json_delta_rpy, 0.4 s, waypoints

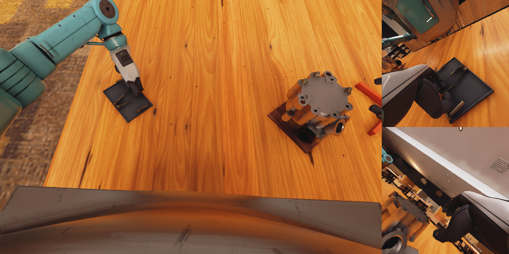R 394 -396 172, 72 27 -64, 60 23 77, 48, tips 15 16 124, 21 78 125, 4 79 125. L 503 210 0, -6 8 -99, 74 68 1, 4, tips 18 -34 106, 18 -61 108, 6 -43 74. Base. Head 3 66. Camera 157 2 503, 40 2 -92, 4 -100 0

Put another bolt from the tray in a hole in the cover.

{"right": {"position": {"x": 0.3, "y": 0.2, "z": -0.4}, "thumb": {"thumb_x": 0.0, "thumb_y": -0.3, "thumb_z": 0.0}, "index": {"index_x": 0.0, "index_y": 0.2, "index_z": 0.0}, "middle": {"middle_x": 0.0, "middle_y": 0.2, "middle_z": 0.0}}, "left": {"position": {"x": 1.2, "y": 0.9, "z": -1.0}, "rotation": {"roll": -0.1, "pitch": 0.2, "yaw": 0.0}, "grip": 0.00, "thumb": {"thumb_x": -0.3, "thumb_y": -4.0, "thumb_z": 0.5}, "index": {"index_x": 1.0, "index_y": 7.8, "index_z": 0.1}, "middle": {"middle_x": 0.0, "middle_y": -0.1, "middle_z": -0.3}}, "base": {"forward": 0.0, "left": -0.2, "turn_left": 0.0}}
